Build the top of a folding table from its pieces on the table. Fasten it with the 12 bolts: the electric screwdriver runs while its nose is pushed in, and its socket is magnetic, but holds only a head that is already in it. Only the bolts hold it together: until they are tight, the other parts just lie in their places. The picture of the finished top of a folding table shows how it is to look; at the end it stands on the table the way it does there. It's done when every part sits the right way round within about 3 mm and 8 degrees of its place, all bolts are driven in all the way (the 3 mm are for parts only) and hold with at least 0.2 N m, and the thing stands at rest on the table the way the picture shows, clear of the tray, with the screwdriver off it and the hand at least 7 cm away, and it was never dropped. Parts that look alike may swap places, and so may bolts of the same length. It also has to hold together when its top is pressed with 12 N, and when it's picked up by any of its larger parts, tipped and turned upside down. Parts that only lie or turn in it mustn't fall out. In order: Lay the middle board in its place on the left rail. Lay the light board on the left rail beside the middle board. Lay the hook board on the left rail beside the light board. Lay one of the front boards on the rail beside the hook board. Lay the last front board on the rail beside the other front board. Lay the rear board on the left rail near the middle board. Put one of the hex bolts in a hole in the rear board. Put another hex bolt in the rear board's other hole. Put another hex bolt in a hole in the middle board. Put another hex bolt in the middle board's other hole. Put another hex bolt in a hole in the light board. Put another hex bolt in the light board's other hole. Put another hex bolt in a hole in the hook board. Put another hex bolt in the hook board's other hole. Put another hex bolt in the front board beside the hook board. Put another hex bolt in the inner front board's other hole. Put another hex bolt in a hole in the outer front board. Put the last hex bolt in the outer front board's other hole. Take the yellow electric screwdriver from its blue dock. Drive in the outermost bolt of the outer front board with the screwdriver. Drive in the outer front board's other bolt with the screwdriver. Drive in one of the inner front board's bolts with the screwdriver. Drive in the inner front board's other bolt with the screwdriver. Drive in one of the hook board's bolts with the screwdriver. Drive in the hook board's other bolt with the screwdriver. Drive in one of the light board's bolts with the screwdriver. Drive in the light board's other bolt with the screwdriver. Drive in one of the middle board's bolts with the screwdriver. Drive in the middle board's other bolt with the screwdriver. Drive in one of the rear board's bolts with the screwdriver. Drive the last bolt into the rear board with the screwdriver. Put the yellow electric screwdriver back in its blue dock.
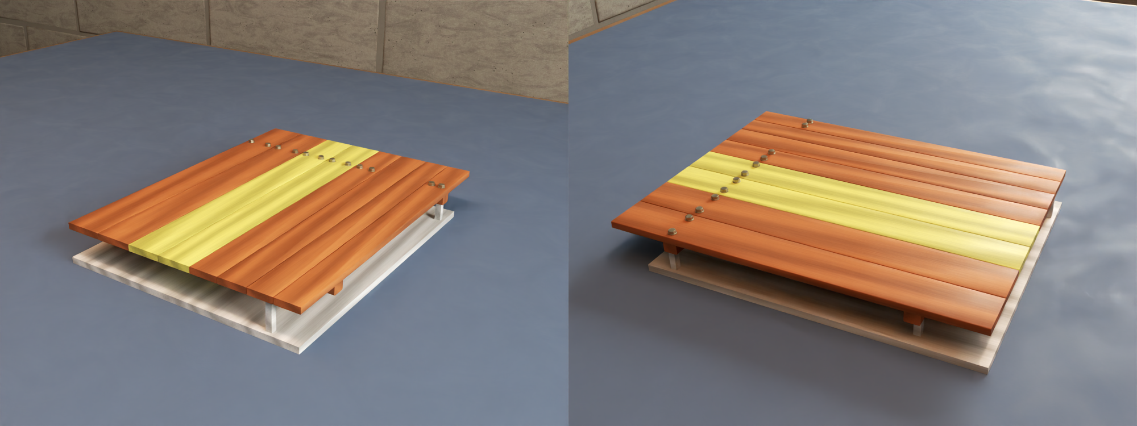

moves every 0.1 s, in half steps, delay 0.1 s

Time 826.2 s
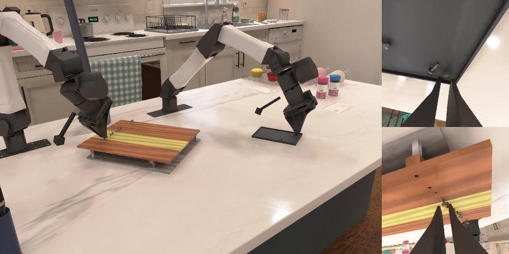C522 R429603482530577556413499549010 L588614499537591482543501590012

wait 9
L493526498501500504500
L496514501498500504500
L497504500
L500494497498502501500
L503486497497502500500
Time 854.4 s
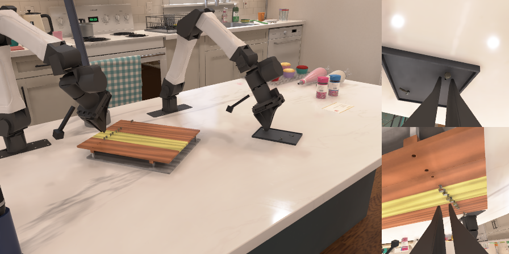C522 R429598483531577556413500548010 L564615511538591481543501590013

hold
hold
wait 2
L499496498500500500503
hold
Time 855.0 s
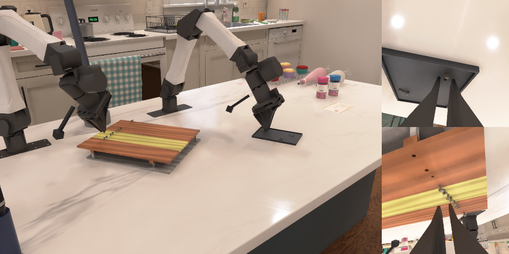C522 R429598483531577556413500548010 L564615511537591481543501590015

L502496499499500498497
hold
L502496499
hold
L499496498500500500500
L500492500
L500488497500500500503
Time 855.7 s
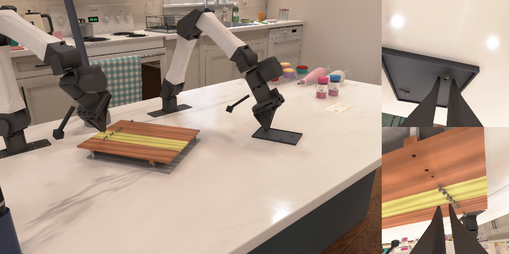C522 R429598483531577556413500548010 L564615511537591481543501590014

L503486495502504506500
L509486498509506513497
L508486493515514524500
L503488497520518533500
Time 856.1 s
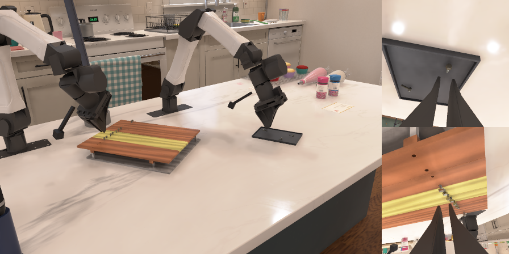C522 R429598483531577556413500548010 L565613510532593484546500589014

L497492503519516534500
L494494505515512527500
L494496505511510519500
L498496504506508513503
